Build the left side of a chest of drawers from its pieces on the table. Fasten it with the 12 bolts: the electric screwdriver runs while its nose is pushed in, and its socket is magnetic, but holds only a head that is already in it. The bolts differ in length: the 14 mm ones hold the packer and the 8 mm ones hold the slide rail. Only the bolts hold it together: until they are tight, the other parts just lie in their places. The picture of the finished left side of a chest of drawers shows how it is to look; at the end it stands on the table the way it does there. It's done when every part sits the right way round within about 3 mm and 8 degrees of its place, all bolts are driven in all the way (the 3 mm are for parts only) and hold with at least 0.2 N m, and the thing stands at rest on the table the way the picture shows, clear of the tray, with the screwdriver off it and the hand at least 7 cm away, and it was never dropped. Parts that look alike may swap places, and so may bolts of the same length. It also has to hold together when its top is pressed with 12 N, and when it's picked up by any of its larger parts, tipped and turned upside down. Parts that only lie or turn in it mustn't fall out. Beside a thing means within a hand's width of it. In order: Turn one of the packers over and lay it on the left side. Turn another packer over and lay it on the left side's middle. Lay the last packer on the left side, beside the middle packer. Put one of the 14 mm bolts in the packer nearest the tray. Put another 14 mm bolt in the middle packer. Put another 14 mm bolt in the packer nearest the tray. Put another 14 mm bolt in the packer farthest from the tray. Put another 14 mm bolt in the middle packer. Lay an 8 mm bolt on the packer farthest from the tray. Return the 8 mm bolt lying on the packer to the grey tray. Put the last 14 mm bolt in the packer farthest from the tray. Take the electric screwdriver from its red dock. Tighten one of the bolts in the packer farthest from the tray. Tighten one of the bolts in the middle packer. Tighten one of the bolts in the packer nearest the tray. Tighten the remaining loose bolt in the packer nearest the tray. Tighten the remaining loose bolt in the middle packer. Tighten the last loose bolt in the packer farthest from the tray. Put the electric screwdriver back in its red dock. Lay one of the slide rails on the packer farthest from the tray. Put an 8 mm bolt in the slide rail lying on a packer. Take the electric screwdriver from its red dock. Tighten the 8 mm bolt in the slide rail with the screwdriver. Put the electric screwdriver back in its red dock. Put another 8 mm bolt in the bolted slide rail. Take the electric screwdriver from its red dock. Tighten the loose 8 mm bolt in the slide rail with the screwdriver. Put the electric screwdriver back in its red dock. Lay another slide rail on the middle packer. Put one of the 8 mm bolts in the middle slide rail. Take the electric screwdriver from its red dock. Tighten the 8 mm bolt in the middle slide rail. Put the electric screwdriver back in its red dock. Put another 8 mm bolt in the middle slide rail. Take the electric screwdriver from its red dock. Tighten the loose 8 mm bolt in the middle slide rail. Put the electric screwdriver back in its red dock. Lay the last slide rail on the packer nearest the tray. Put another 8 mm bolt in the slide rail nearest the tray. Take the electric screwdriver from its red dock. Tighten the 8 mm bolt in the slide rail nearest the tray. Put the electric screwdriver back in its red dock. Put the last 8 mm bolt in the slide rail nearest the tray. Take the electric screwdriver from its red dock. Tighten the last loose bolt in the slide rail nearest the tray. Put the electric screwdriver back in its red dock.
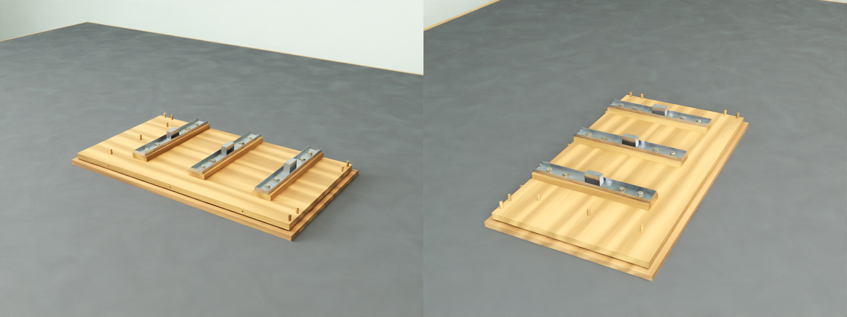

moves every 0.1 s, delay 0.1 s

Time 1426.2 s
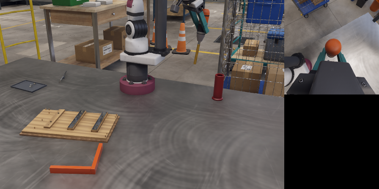C524 R554564539542587525540507409034

R452509482497522508500
R450509482497523507500
R449509482497523507500
R448508483497524507500
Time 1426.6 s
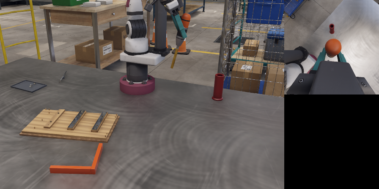C524 R536567532540591510511506401034

R449506483496525506500
R450506483496525504500
R451507483496525503500
R450507483496525502500
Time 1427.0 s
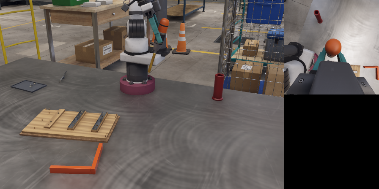C524 R514570525536593491475501403034

R448507482495525501500
R448507481495525500500
R449507481495525500500
R449507482495524499500
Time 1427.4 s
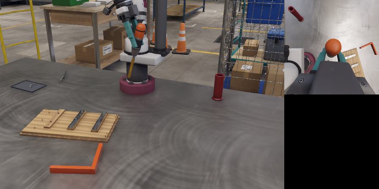C524 R490574516529591471438495422034

R449507484495523497500
R449508485494522496500
R449509485494521497500
R449510485495520496500
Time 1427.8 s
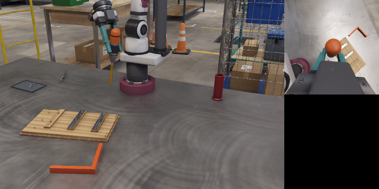C524 R468577509523586455416494446034

R450512486495519496500
R452519487494517496500
R457524487495516496500
R468528491496513496500
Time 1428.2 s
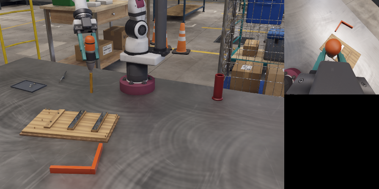C524 R449585503518581443405498468034

R479531496497509498500
R490525500
R497516502500502500500
R499509502
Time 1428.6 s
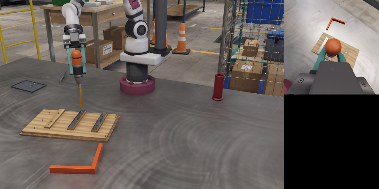C524 R443595502515579440403500476034

R499506502
R500503501
hold
hold
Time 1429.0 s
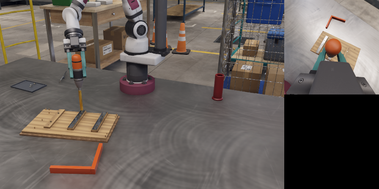C524 R443597502514579440403500476034

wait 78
R500499501
R499500503
R499500504
R499500504
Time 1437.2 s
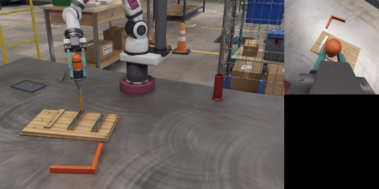C524 R443597503515579440403500476034

R499500504
R499501503
R499501501
hold
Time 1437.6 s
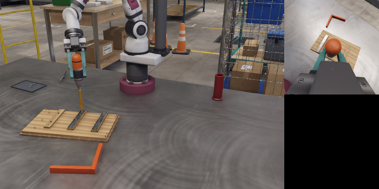C524 R442598504515579440403500476034

R500500499
hold
R500501500
hold
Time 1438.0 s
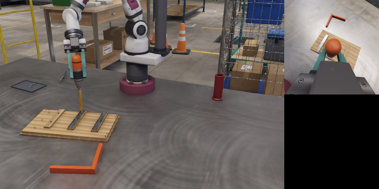C524 R442598504515579440403500476034

hold
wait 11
R500499501499500500500
R501499502498500500500
hold
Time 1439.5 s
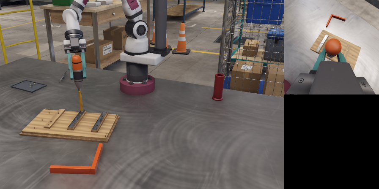C524 R442599504514578439403500476034

hold
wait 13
R500500500
hold
R500500501
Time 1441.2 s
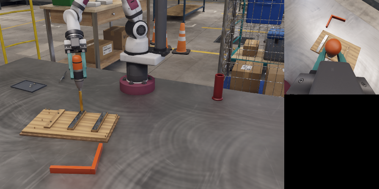C524 R443599504515578439403500476034

R500500501
hold
R500501500
hold
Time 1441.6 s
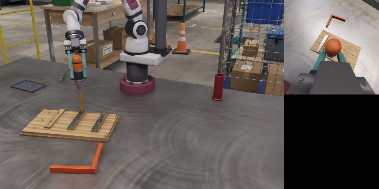C524 R443599504514578439403500476034

hold
R500501500
hold
R500501501
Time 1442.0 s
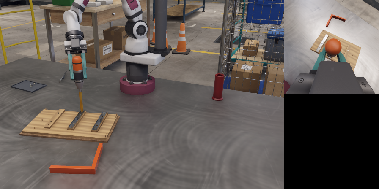C524 R443600504514578439403500476034

R500501501
R500502501
R500503500
R499504500
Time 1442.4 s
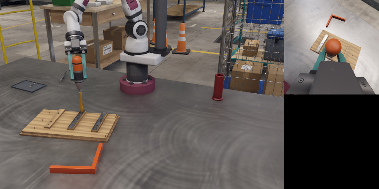C524 R443600505514577438403499476034

R500504500
R500504500
hold
hold
